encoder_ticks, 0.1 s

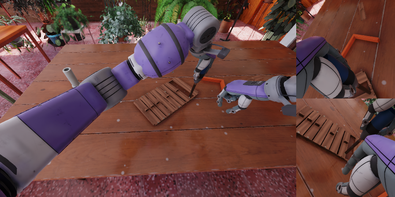R joints 70 61 -34 119 74 -71 0, 483 -197 133, 0 0 -100, 71 71 0, 9, tips 15 30 124, 15 64 125, 7 44 74, -10 40 66. L joints 97 2 -52 78 40 -85 21, 598 -101 167, -2 3 -100, -82 57 3, 28, tips 16 -27 124, 21 -70 125, 4 -69 124, -12 -66 122. Torso joints 360. Base. Head 13 50. Camera 182 17 474, 63 14 -77, 22 -97 0
2845,2736,1661,3407,2889,1243,2043,9,15,30,124,15,64,125,7,44,74,-10,40,66,3150,2069,1458,2941,2508,1080,2291,28,16,-27,124,21,-70,125,4,-69,124,-12,-66,122,360,0,0,2048,2195,2618

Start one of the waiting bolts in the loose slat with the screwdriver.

2844,2737,1661,3407,2889,1243,2044,9,15,30,124,15,63,125,7,44,74,-10,41,66,3144,2071,1455,2950,2504,1079,2296,13,18,-56,114,20,-53,120,5,-60,121,-12,-66,122,360,0,0,2048,2193,2618
